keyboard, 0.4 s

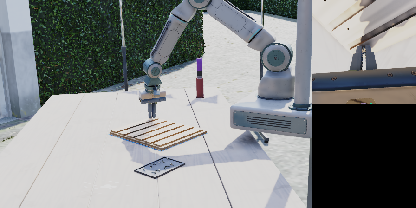R -42 537 1882, -6 98 20, -95 0 -30, 6. Base. Camera 574, -1 25 97, 100 4 0

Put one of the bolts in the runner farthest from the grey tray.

> d2 f3 s5 i12 j4 x6
